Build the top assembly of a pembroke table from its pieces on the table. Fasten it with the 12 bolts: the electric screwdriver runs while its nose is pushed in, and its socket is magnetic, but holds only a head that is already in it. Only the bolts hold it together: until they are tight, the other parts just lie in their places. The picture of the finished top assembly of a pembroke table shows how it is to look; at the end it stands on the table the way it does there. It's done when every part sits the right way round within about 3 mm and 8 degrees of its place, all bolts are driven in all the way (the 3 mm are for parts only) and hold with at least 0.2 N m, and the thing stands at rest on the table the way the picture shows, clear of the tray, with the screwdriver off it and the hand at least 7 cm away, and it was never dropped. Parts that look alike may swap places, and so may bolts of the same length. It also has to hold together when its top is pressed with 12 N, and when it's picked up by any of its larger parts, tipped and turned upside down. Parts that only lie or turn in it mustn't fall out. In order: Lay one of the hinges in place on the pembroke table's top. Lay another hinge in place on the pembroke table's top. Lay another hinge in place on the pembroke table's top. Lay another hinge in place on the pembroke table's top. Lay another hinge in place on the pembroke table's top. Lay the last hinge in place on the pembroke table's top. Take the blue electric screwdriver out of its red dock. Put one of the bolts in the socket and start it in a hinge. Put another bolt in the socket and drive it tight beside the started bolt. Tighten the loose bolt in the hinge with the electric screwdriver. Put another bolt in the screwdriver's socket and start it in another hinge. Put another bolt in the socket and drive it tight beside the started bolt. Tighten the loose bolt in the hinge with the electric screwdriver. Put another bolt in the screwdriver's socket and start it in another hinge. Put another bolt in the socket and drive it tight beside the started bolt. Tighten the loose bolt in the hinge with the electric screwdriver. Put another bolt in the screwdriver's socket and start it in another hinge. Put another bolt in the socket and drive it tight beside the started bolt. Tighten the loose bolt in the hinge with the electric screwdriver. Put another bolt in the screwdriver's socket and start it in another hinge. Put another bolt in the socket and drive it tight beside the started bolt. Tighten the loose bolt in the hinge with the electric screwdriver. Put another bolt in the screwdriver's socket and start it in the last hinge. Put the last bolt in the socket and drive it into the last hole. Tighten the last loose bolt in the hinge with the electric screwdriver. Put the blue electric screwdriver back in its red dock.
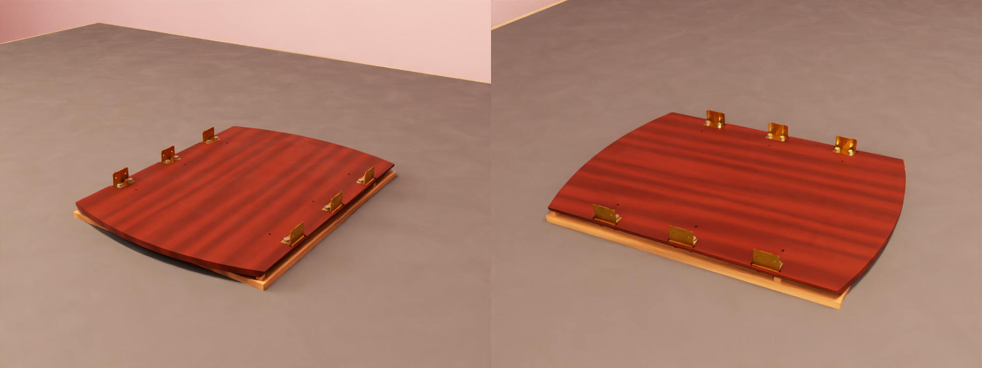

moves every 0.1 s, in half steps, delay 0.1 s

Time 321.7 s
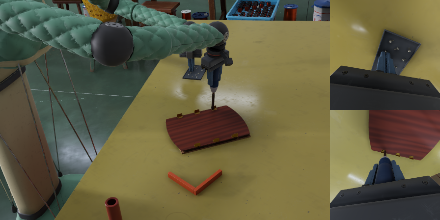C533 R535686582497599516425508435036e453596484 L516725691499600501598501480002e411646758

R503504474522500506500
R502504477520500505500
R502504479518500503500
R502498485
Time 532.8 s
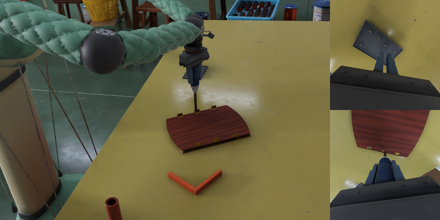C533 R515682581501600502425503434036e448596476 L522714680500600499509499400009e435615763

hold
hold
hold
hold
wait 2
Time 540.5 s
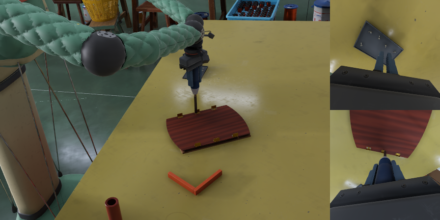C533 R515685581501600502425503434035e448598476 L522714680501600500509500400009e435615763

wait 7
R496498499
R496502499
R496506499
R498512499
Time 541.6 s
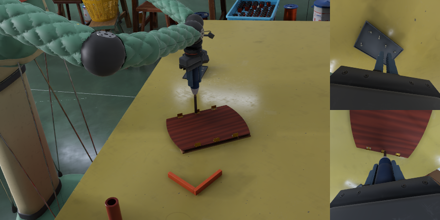C533 R515685581502600502425503434035e448598476 L522714680501600500509500400009e435615763

R498510499 L498502499
L498508499
L499520498500498500500
L499530498
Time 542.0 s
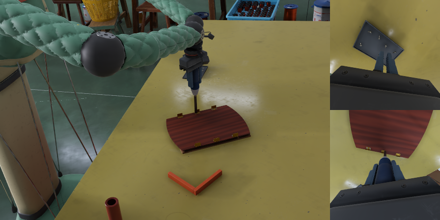C533 R515686581502600502425503434035e448599477 L522715680501600500509500400009e435615763

L498534499500498500500
L496532501
R496502499 L496524501
R496498499 L498516499
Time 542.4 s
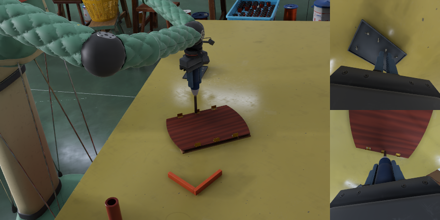C533 R515686581501600502425502434035e449599477 L522723680500600500510500401009e436619761

R496494499 L499508498
R498494499
R498496499 L498498499
hold
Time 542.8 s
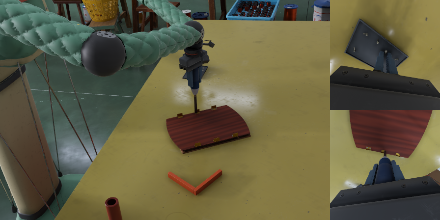C533 R515685581501600502425502434035e449598477 L522725680500600500510500401009e436620760

R496496499
hold
hold
hold
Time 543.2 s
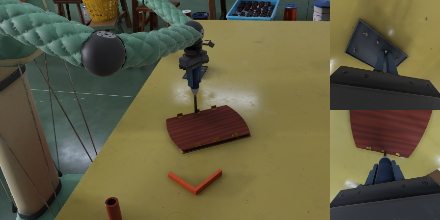C533 R515685581502600502425503434035e449598477 L522725680500600500510500401009e436620760

hold
hold
hold
hold
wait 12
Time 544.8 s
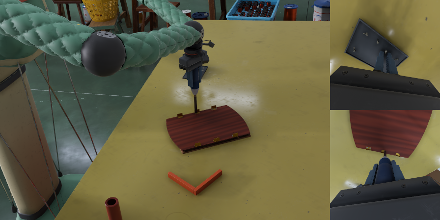C533 R515685581502600502425503434035e449598477 L522725680500600500510500401009e436620760

hold
hold
hold
hold
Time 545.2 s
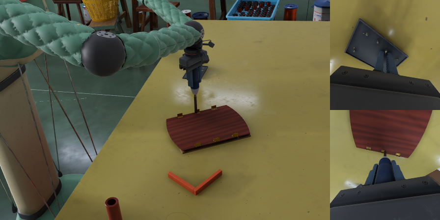C533 R515685581502600502425503434035e449598477 L522725680500600500510500401009e436620760

hold
hold
hold
hold
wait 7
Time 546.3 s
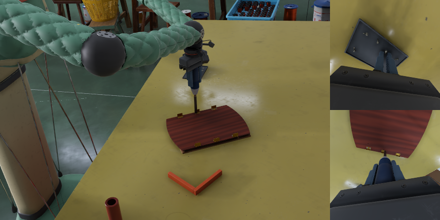C533 R515685581502600502425503434035e449598477 L522725680500600500510500401009e436620760

hold
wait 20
L498496499500500500491
R497498497502500499500
R499500490507500502500
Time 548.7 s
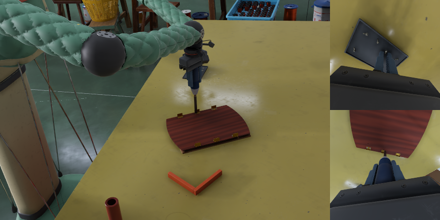C533 R515685581502600502425503434035e449598477 L522725680500600500510500401002e436620760

R503500481516500504500
R507500471522502506500
R507502467525502508500
R505504467524500506500
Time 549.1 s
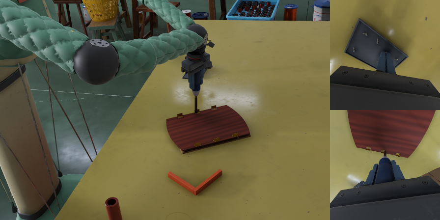C533 R516686577498599515424508435035e444601471 L522725680500600500510500400002e436620760

R505504472522500504500
R505504474520500505500
R506504476518500505500 L498498501
R503500481514500505500
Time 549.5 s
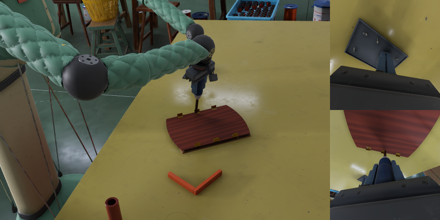C533 R518688571493595532424515437035e437608464 L522725680500600500510500401002e436620760

R501496487
R498492494
hold
hold
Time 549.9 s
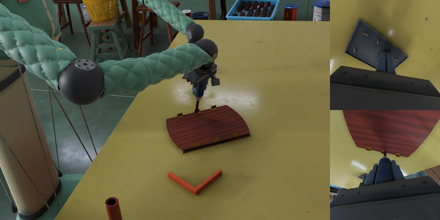C533 R519688569492593536423517438035e435610462 L522725680500600500510500401002e435620760

R497494497502500499500
hold
hold
hold
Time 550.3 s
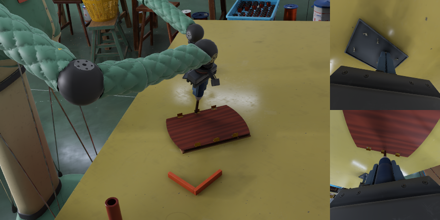C533 R519688569492593536423517438035e435610462 L522725680500600500510500401002e436620760

hold
hold
L498496501
R497490497 L498492501
R498482494 L498484499500498500500
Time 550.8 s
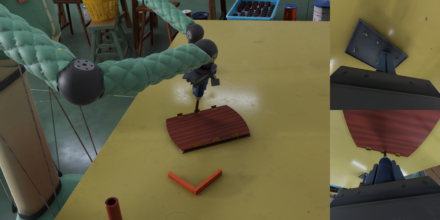C533 R519688569492593536423517438035e435610462 L522725680500600500510500401002e436620760

R500472500498498499500 L498476494498488501500
R499464513496494495500 L497472488495476504500
R501452533494488493500 L495470483491460507500
R501446549492484492500 L496470476486444510500
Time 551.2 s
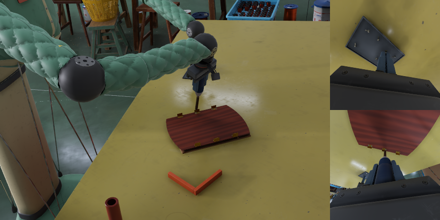C533 R519682571493594534426518436035e436607462 L522721678499600497522498403002e435619761

R503444570487478489500 L496472470483430515500
R501448579484476488500 L497478466483420519500
R499448587484474488500 L496482464484416523500
R499452587484474488500 L496482464487416527500
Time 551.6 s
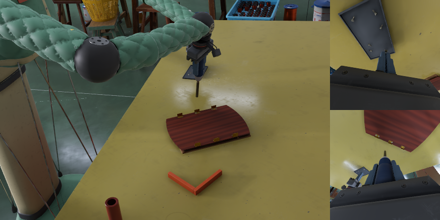C533 R520672586495597523439516423035e445599472 L521716672492598483570493429002e434621761

R499456587485474490500 L496482464488418530500
R500462591485472490500 L498482461488418532500e507524481
R502468589483472490500 L496484462489420536500
R500472589483474492500 L496482462490418540500
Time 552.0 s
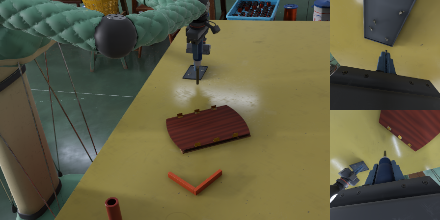C533 R521664606500599511457510410035e456591489 L520714665485593467598510482002e434624759

R499484573486478494500 L497486466491422544500
R498492554490482494500 L497484466492426548500
R496496532495490495500 L496484462494428552500
R497500513498496499500 L496486462496430553500
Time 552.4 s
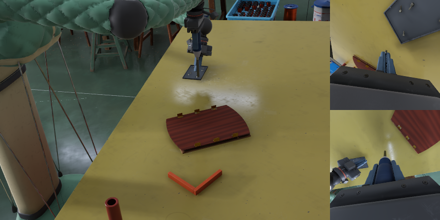C533 R522662621503600501471502404035e463586507 L520711657478584451584542535002e433628757

R497500505 L498488461497430557500e512526476
R496498501500498500500 L499490465498432561500
L497490466499434565500
L497490466500438566500
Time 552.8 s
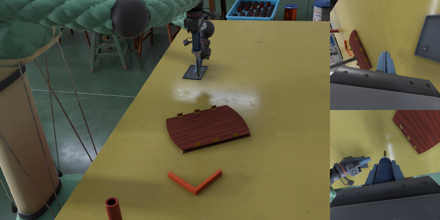C533 R521663622503600501473502404035e464586510 L519709649473573437532569565002e434632754

L497490466500442568500
L497490466501446570500
L497492466504448574500e516524469
L497492466504452574500
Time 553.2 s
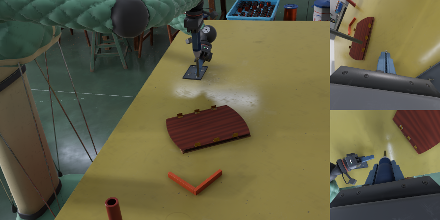C533 R521663622503600501473501404035e464586510 L519707641468558425467568566002e435636751

L499492465505454578500
L499494465505458578500
R498494499 L499494467505462579500e521524465
L497496468506466581500
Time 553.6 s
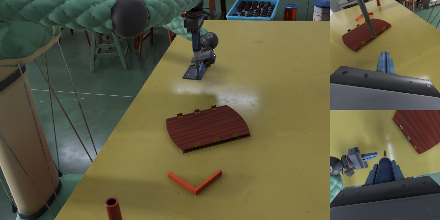C533 R521663622503600501473502404035e464586510 L519706634466541415418530548002e437640746

L497494468505472579500
L494494464506476575500
L497492466506480559500
L495492468504486545500e515514473
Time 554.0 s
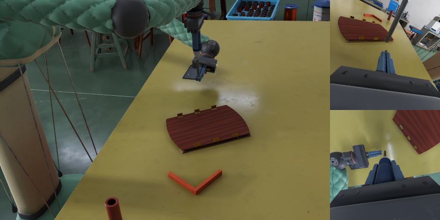C533 R522663622503600501473501404035e464586510 L520705626464525410408476530002e439643742

L494492477501492527500
L495492483501496512500
L495494489
L496494495500500500500
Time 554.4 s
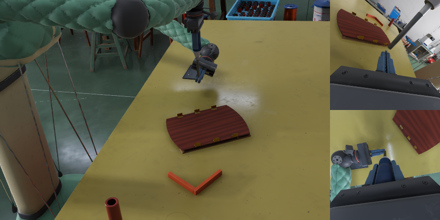C533 R521663622503600501473502404035e464586510 L519704622465520408412460525002e440644740

hold
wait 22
L498494501
L498490501
L498486501
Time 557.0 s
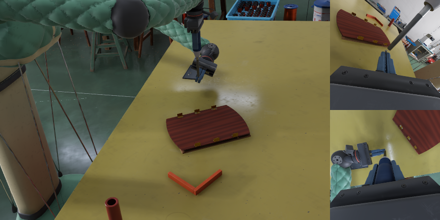C533 R522663622503600501473502404035e464586510 L519703622465520408412460525002e441644740

L496484501
L496486499
L494490500
L494492500
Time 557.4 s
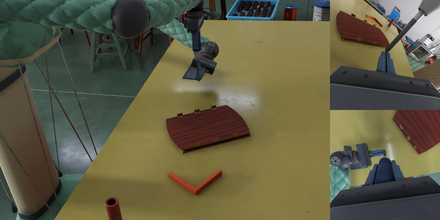C533 R521663622503600500473501404035e464586510 L519701622465520408412460525002e440643741

L494494500
L496496499497500488500
L499498498493500473500
L501496498490500465500
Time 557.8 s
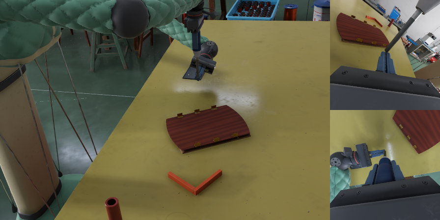C533 R521663622502600501473501404035e464586510 L519701622467520408409466525002e439643742

L501496498490502465500
R498496499499476496500 L503496497491502467500
R500496500499438496500 L503496497490500472500e500514485
R500496500499412498500 L501496498493500481500
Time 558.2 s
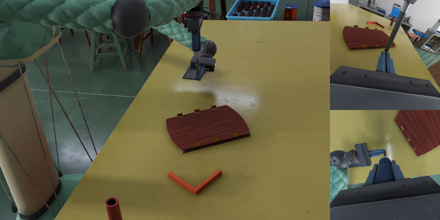C533 R521663622503600501485501401035e464585510 L520701622471522407404491527002e437646742

R498496501499402498500 L499498498497500490500
R498494499499452498500 L499498498
R498494499502532499500 L498496501
R498494499502586499500
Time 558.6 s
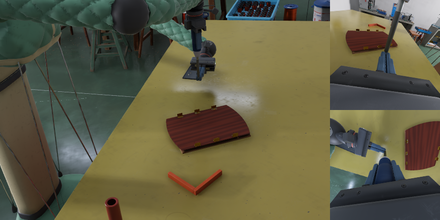C533 R522663623503600501530501405035e464583511 L520701622473521406404498527001e436646742

R497494497500602500500 L496496499
R498494499500602500500
R498494499499600498500 L498496499
R495494497499598498500
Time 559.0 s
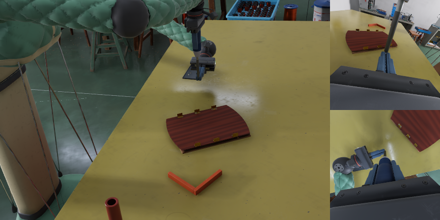C533 R521663622503600500457501410035e464586510 L520701622473521406404498527002e436646742

R497494497499596498500
R497494497500560500500
R498494499500502500500
R498494499499474498500
